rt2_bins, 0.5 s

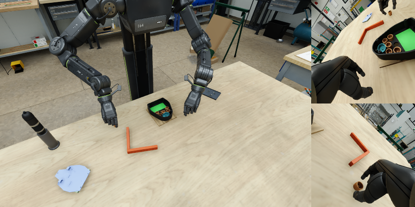R 430 -371 30, 0 1 -100, 99 -13 0, 20, tips 13 17 105, 13 62 106, 6 36 63, -9 34 55, -18 33 50. L 558 -30 44, 0 0 -100, -49 87 0, 18, tips 13 -18 104, 12 -61 105, 5 -37 62, -8 -34 56, -18 -33 50. Base. Camera 944 -423 617, -63 34 -70, 49 87 -1

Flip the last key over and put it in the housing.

0 128 128 126 128 128 128 220 128 134 128 128 122 128 128 128 128 128 128 128 128 128 128 128 128 128 128 128 128 199 128 128 128 128 128 128 128 128 128 128 128 128 128 128 128 128 128 128
